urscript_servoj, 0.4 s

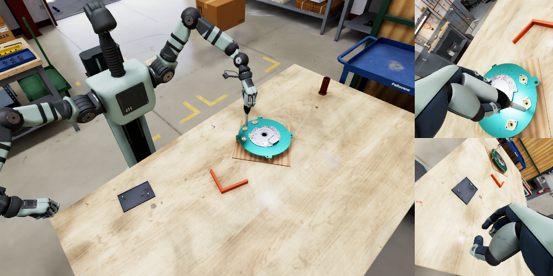R joints 155 51 -29 66 -42 -80 -81, 409 -511 196, 0 0 -100, 30 95 0, 7, tips 14 25 91, 15 54 92, 6 36 62, -8 34 55. L joints 163 26 -34 104 -25 -24 -42, 481 410 200, 3 -6 -100, -96 26 -4, 27, tips 13 -19 104, 20 -59 105, 6 -59 105, -8 -36 47. Torso joints 627. Base. Camera 1124 -329 983, -56 41 -72, 65 75 -7
servoj([2.7137, 0.8968, -0.5108, 1.1600, -0.7257, -1.4025, -1.4165]) # right
rq_move(231) # right
set_thumb([0.014, 0.025, 0.091]) # right
set_index([0.015, 0.054, 0.092]) # right
set_middle([0.006, 0.036, 0.062]) # right
set_ring([-0.008, 0.034, 0.055]) # right
servoj([2.8448, 0.4601, -0.5856, 1.8155, -0.4427, -0.4205, -0.7274]) # left
rq_move(170) # left
set_thumb([0.013, -0.019, 0.104]) # left
set_index([0.020, -0.059, 0.105]) # left
set_middle([0.006, -0.059, 0.105]) # left
set_ring([-0.008, -0.036, 0.047]) # left
set_torso([0.627])
set_base([0.000, 0.000, 0.0000])

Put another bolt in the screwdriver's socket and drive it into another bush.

servoj([2.7140, 0.8974, -0.5111, 1.1597, -0.7260, -1.4035, -1.4170]) # right
set_index([0.015, 0.055, 0.092]) # right
set_middle([0.006, 0.037, 0.062]) # right
servoj([2.8472, 0.4579, -0.5858, 1.8153, -0.4427, -0.4225, -0.7257]) # left
rq_move(217) # left
set_thumb([0.016, -0.048, 0.093]) # left
set_index([0.018, -0.044, 0.101]) # left
set_middle([0.006, -0.046, 0.100]) # left
set_base([0.000, 0.000, 0.0001])
